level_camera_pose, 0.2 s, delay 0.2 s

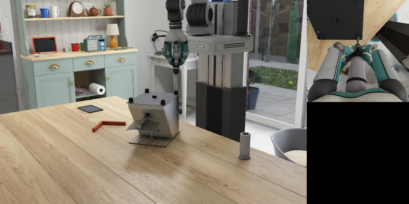R 99 232 1652, 1 100 -2, 96 0 27, 25, tips 0 -21 146, 19 -6 147, 12 16 146, -12 16 147, -20 -7 147. Base. Camera 571, -1 24 97, 100 2 0
R525558663501600498596500527025t500500500i500500500m500500500r500500500l500500500 B500500500

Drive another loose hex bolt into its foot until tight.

R526558663500600498596500527010t497519489i473509482m487483488r516475480l530508480
